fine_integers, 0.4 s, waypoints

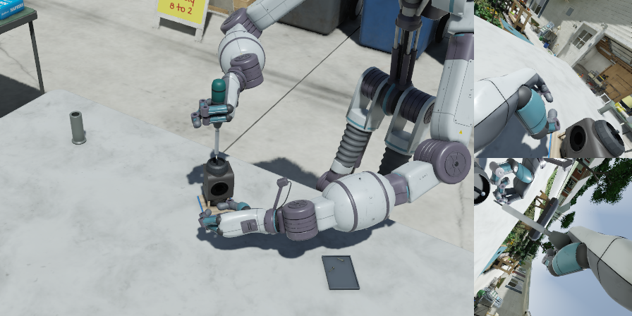R 755 -79 334, 97 -25 -2, 25 97 3, 0, tips 47 75 129, 29 48 84, 8 48 83. L 754 28 83, -5 -93 -35, -100 3 6, 9, tips 24 -37 133, 26 -79 135, 8 -54 92. Base. Camera 1482 913 1112, -54 -59 -60, -76 64 5
75467,-7937,33369,2215,15748,-1780,0,4734,7471,12909,2907,4796,8382,773,4751,8308,75425,2830,8301,14680,-14411,9445,861,2383,-3748,13329,2611,-7858,13519,840,-5440,9250,0,0,0

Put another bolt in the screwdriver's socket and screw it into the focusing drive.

75513,-7919,31451,2303,15811,-1814,0,4668,7667,12777,3000,5491,7281,832,5550,7306,76626,210,6429,16127,-15626,8973,922,2394,-3736,13360,2613,-7842,13519,848,-5453,9256,31,-37,1
